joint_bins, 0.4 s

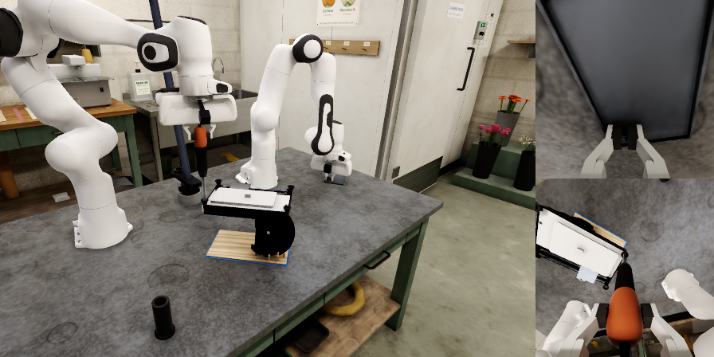R joints 44 -31 -8 139 -5 71 -121, 383 -139 404, 2 -1 -100, -35 -94 0, 34. L joints -56 18 1 164 5 -2 -132, 246 636 16, 0 0 -100, 95 30 0, 6. Camera 1133 -550 649, -69 60 -41, 65 76 2

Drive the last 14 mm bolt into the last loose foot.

128 127 128 128 128 128 128 0 128 128 128 128 128 128 128 0
